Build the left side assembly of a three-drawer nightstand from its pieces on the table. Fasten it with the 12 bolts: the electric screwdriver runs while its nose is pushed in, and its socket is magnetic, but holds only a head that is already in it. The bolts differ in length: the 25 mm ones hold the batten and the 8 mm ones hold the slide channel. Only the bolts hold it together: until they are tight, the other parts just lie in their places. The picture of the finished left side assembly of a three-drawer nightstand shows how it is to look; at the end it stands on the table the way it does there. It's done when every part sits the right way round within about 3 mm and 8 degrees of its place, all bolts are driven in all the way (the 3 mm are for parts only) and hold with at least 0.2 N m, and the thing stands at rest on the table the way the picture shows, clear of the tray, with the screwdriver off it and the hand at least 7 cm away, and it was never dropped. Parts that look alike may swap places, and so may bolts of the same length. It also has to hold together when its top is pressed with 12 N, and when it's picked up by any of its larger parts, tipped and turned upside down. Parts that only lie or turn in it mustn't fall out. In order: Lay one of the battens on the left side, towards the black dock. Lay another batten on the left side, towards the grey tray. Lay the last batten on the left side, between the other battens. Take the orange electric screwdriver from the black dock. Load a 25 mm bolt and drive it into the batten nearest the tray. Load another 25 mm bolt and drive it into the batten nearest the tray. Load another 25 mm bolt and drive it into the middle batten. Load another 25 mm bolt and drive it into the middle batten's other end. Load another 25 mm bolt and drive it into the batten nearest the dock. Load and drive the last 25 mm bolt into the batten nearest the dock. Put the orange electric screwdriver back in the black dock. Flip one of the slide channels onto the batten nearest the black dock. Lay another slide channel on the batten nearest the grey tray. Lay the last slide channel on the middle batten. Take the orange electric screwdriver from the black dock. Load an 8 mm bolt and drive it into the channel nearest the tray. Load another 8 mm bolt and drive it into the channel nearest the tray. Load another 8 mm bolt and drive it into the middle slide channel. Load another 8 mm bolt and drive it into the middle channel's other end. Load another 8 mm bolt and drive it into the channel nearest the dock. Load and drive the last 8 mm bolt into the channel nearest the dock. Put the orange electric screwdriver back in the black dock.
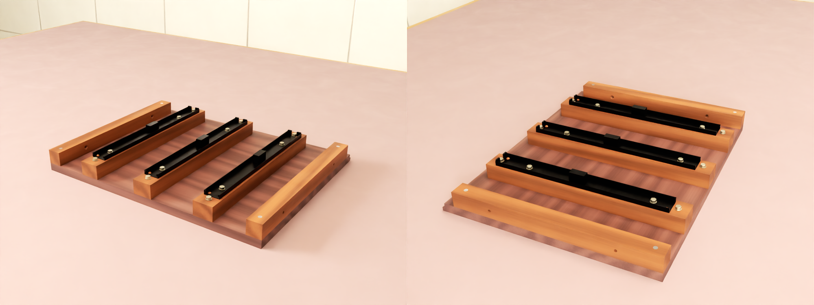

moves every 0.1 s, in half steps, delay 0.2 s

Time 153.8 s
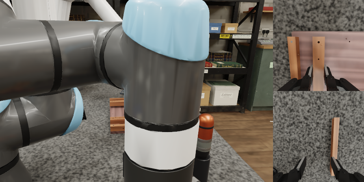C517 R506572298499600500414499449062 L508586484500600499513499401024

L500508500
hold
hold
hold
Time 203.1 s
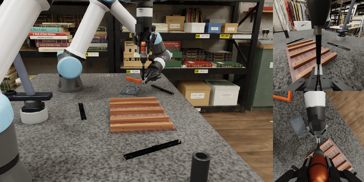C517 R509532513500600499585500448035 L511571516454535418413500549002

R500498500500508500500
R500498500500516500500
hold
hold
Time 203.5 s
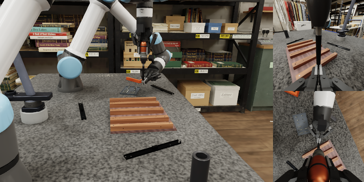C517 R509532513500600499591500458035 L511571516454535418413500549002

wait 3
R500498500
R500500500
R500496500
R500494500
hold
hold
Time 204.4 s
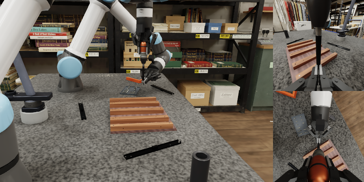C517 R509532513500600499589500455035 L511571516454535418413500549002

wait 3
R500498500
R500500500
R500500500
R500500500 L500500500500500500514
L499500499500500500509
hold
L500500500
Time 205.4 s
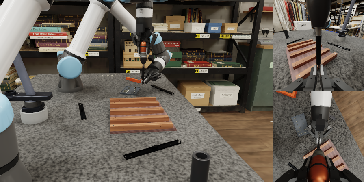C517 R509532513500600499589500455035 L511571516454535418413500549021

hold
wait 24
L503498503
L508494512
L511492524503500503500
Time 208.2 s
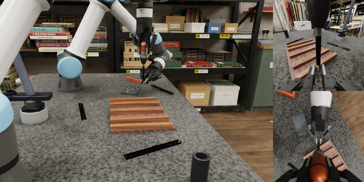C517 R509533513500600499589500455035 L511571516454535418413500549015

L513488542515496508500
R497498497500502500500 L508488548531490517500
R490498491500508500500 L490496537548482527500
R476500481500516500500 L473506527563474535494
